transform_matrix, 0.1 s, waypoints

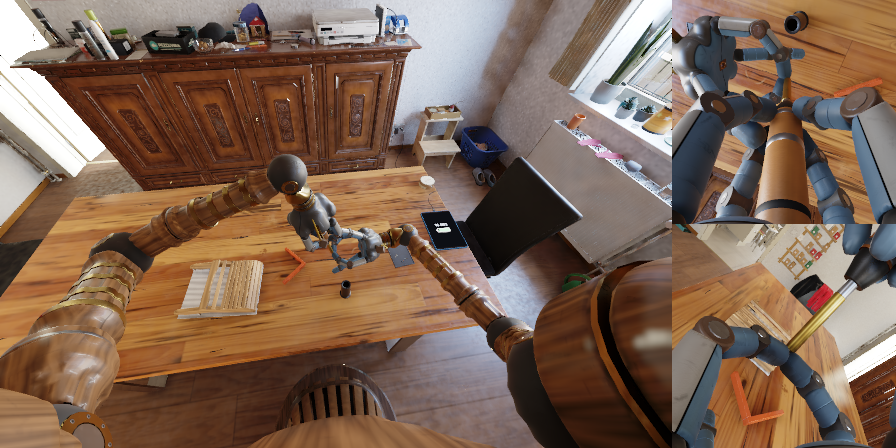R 535 -59 273, -12 99 -3, 99 11 -2, 0, tips 0 -8 162, 131 0 168, 0 8 162, -131 0 168. L 532 -36 390, 8 -24 -97, -85 50 -20, 23, tips 0 25 178, 22 -1 178, 0 -18 180, -21 -1 178. Base. Camera 110 -12 991, 61 -9 -79, -14 -99 0
right matrix: 0.018 0.993 -0.116 0.535 0.036 0.115 0.993 -0.059 0.999 -0.022 -0.033 0.273; gripper: 0.000; thumb: 0.000 -0.008 0.162; index: 0.131 0.000 0.168; middle: 0.000 0.008 0.162; ring: -0.131 0.000 0.168
left matrix: -0.528 -0.845 0.085 0.532 -0.833 0.496 -0.245 -0.036 0.165 -0.200 -0.966 0.390; gripper: 0.023; thumb: 0.000 0.025 0.178; index: 0.022 -0.001 0.178; middle: 0.000 -0.018 0.180; ring: -0.021 -0.001 0.178
base: 0.000 0.000 0.000

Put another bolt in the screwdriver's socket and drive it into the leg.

right matrix: 0.020 0.989 -0.147 0.535 0.036 0.147 0.989 -0.058 0.999 -0.025 -0.033 0.274; thumb: 0.000 -0.006 0.161; middle: 0.000 0.005 0.161
left matrix: -0.528 -0.845 0.088 0.533 -0.833 0.494 -0.249 -0.036 0.167 -0.205 -0.964 0.391; gripper: 0.009; thumb: -0.003 0.008 0.169; index: -0.014 -0.001 0.153; middle: 0.000 0.011 0.161; ring: 0.010 -0.004 0.158
